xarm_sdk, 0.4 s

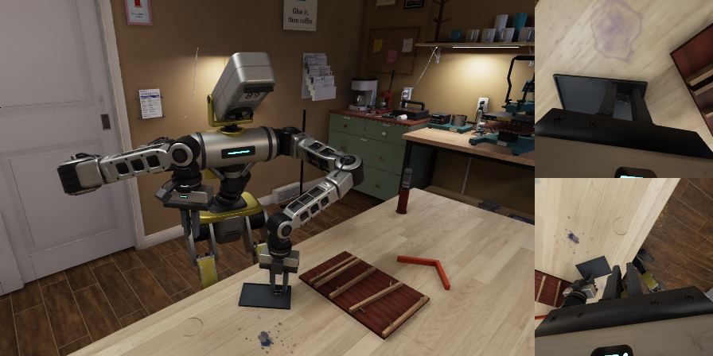R 386 -223 256, 0 0 -100, -57 -82 0, 11. L 395 19 15, 0 0 -100, 60 80 0, 25. Base. Camera 1121 -346 679, -85 38 -36, 41 91 0
right.set_servo_cartesian([386.2, -223.2, 256.1, -180.0, -0.2, -35.1])
right.set_gripper_position(86)
left.set_servo_cartesian([395.0, 18.6, 15.1, 179.9, 0.1, 143.1])
left.set_gripper_position(192)
base.move(0.0, 0.0, 0.0)

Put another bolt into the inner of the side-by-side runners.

left.set_servo_cartesian([395.0, 17.5, 17.1, 179.9, 0.1, 143.6])
left.set_gripper_position(0)
base.move(0.1, 0.0, 0.0)
